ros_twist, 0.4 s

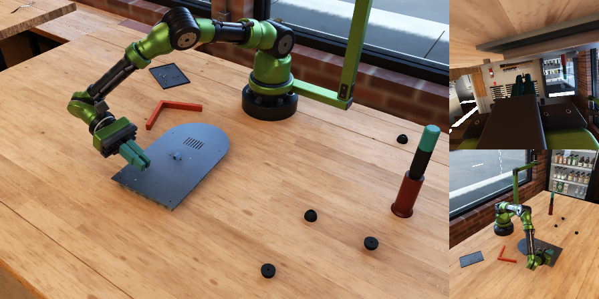R 475 -64 71, 6 94 -34, -100 6 0, 6. Camera 968 527 720, -63 -45 -63, -58 81 0

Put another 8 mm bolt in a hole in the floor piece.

twist: {linear: {x: 0.002, y: -0.002, z: -0.035}, angular: {x: 0.08, y: 0.00, z: -0.03}}
gripper: {position: 0.000}
